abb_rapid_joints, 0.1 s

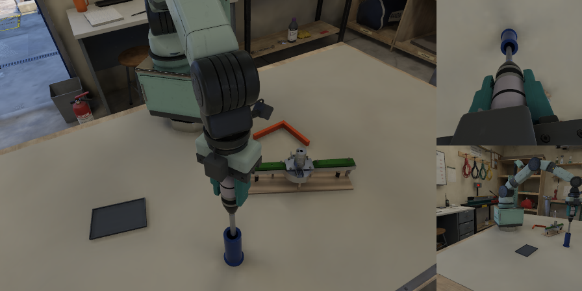R joints -31 47 7 73 -6 60 53, 487 309 248, 1 0 -100, -25 -97 0, 37. Camera 799 422 670, -68 -28 -68, -32 94 -7
MoveAbsJ [-31.0,47.3,6.9,73.0,-5.8,60.1,53.5], vmax, fine, tool0;
g_MoveTo 36.6;

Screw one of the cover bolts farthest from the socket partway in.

MoveAbsJ [-31.0,45.9,7.2,74.1,-5.9,60.4,52.9], vmax, fine, tool0;
g_MoveTo 26.6;
